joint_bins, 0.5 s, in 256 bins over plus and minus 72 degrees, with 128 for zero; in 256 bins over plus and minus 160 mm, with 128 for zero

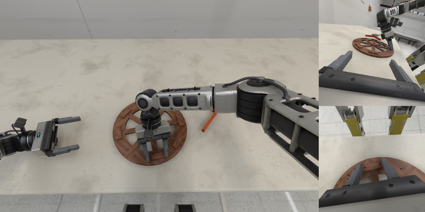R joints 64 3 -102 72 99 -89 -124, 284 10 27, -56 -13 -82, -24 97 1, 57. L joints 13 63 -53 66 -9 76 -134, 355 309 65, 27 -96 -11, -96 -27 0, 109. Torso joints 442. Base. Head 0 53. Camera 114 0 547, 60 0 -80, 0 -100 0

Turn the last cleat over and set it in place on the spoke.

129 128 128 128 128 127 129 156 128 128 128 128 128 128 128 252 128 128 128 128 128 128
